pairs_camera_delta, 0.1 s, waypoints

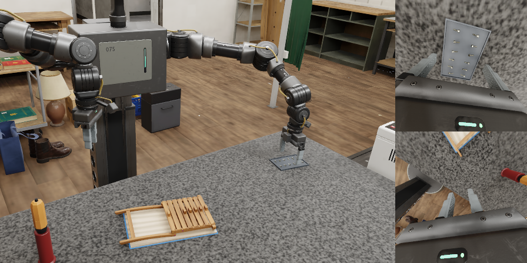R -337 33 1153, -6 89 44, -10 44 -89, 32. L 408 105 1615, -6 90 44, 38 43 -82, 110. Base. Camera 829, 5 -90 -44

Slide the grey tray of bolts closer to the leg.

R: position x=+1 y=+0 z=+0 | L: position x=+2 y=+18 z=+12 rotation rx=-0.2 ry=-0.4 rz=-0.3 | base forward=+0 left=+0 turn_left=+0.0
